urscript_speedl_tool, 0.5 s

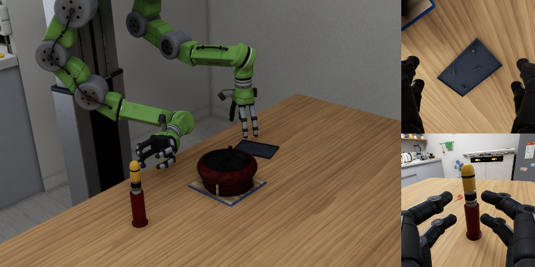R -178 726 1339, -32 4 -95, -94 6 32, 38, tips 18 -28 146, 18 25 146, -18 25 145, -18 -25 145. L 119 774 1662, 0 100 0, -27 -1 96, 126, tips 19 74 147, 18 -74 147, -18 -74 147, -18 74 147. Base. Camera 883, -2 43 90, 100 4 0

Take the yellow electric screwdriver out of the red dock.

speedl(in_tool([-0.009, 0.012, 0.012, -0.02, 0.08, -0.10]), a=5) # right
rq_move(154) # right
set_thumb([0.000, 0.000, 0.000]) # right
set_index([0.000, 0.000, 0.000]) # right
set_middle([0.000, 0.000, 0.000]) # right
set_ring([0.000, 0.000, 0.000]) # right
speedl(in_tool([0.000, 0.000, 0.000, 0.00, 0.00, 0.00]), a=5) # left
rq_move(0) # left
set_thumb([0.000, 0.000, 0.000]) # left
set_index([0.000, 0.000, 0.000]) # left
set_middle([0.000, 0.000, 0.000]) # left
set_ring([0.000, 0.000, 0.000]) # left
set_base([0.000, 0.000, 0.000])
